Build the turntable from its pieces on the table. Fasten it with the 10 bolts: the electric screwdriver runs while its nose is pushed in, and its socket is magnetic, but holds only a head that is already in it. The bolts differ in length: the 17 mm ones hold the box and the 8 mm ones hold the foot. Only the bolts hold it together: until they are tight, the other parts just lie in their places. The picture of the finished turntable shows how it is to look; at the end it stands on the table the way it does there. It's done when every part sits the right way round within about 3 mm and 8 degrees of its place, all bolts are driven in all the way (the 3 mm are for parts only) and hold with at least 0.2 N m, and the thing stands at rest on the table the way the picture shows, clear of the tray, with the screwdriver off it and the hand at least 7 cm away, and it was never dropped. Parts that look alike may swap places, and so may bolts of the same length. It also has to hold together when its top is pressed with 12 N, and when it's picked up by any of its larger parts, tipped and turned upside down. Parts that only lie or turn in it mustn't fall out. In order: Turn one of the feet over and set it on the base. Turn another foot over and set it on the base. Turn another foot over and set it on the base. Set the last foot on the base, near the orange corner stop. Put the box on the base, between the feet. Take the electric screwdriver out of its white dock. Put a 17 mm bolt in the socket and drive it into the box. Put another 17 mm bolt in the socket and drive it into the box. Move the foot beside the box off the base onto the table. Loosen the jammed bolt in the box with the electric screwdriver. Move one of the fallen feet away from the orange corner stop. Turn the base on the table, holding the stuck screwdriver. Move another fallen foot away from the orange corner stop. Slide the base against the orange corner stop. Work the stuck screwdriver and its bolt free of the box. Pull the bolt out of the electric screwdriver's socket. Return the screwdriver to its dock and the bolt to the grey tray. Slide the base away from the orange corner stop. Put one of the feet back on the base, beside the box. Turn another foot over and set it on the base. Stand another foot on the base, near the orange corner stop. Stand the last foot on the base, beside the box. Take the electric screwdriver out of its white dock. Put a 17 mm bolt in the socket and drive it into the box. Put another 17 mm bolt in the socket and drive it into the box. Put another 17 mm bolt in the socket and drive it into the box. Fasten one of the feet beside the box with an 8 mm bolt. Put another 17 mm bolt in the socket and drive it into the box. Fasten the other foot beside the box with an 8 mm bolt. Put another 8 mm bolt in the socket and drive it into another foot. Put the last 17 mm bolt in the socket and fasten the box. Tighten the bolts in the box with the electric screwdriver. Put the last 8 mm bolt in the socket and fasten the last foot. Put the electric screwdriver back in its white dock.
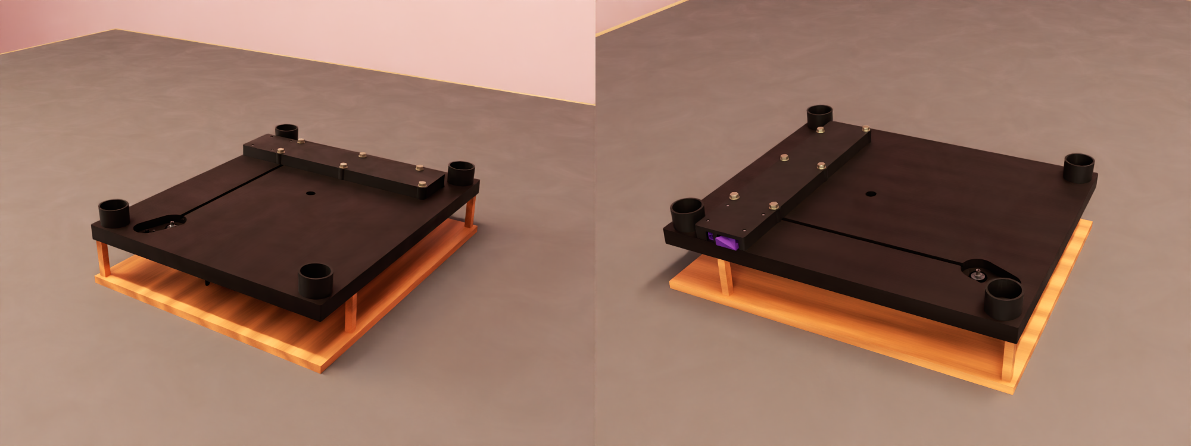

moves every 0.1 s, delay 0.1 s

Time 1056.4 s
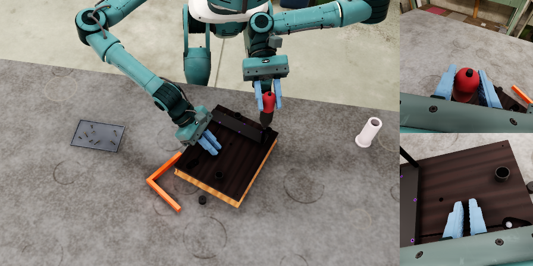C557 R514753398561570463451497413011e426700466 L546704397508539408400507495034e613678464

hold
hold
hold
hold
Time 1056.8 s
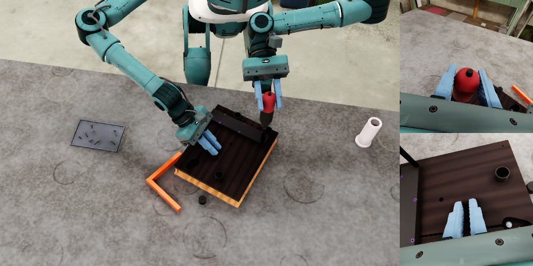C557 R514753398561570463451497413011e426700466 L546704397508539408400507495034e613678464

hold
hold
hold
hold
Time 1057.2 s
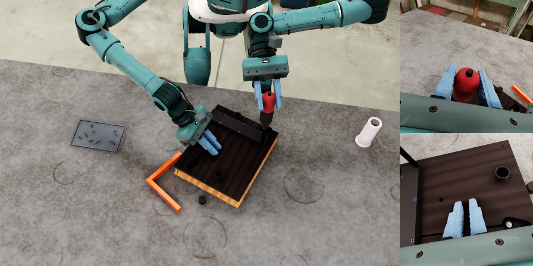C557 R514753398561570463451497413011e426700466 L546704397508539408400507495034e613678464

hold
hold
hold
hold
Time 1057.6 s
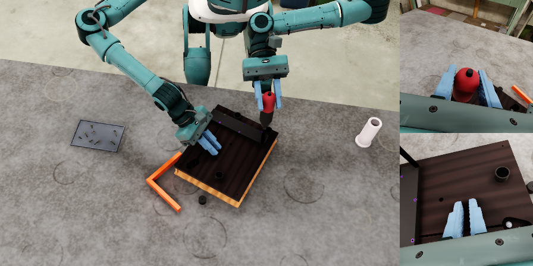C557 R514753398561570463451497413011e426700466 L546704397508539408400507495034e613678464

hold
hold
hold
hold
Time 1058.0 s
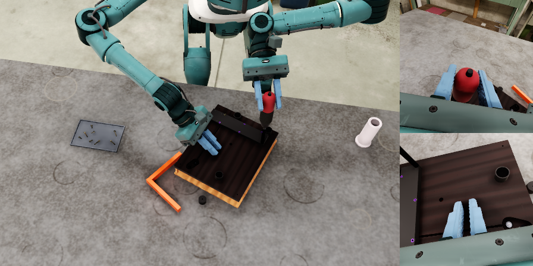C557 R514753398561570463451497413011e426700466 L546704397508539408400507495034e613678464

hold
hold
hold
hold
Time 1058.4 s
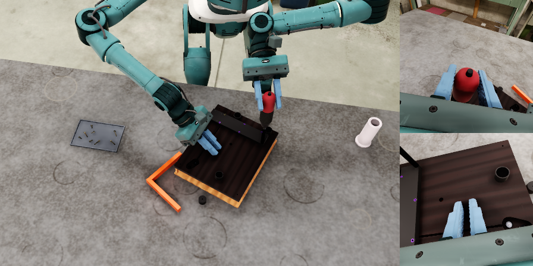C557 R514753398561570463451497413011e426700466 L546704397508539408400507495034e613678464

hold
hold
hold
hold
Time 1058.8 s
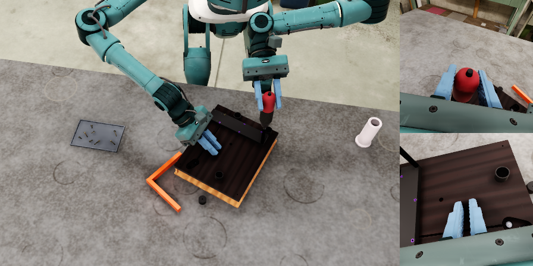C557 R514753398561570463451497413011e426700466 L546704397508539408400507495034e613678464

hold
hold
hold
hold
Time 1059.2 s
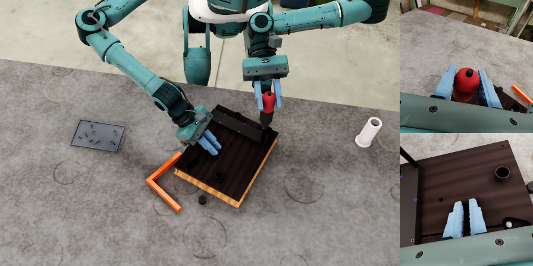C557 R514753398561570463451497413011e426700466 L546704397508539408400507495034e613678464

hold
hold
hold
hold
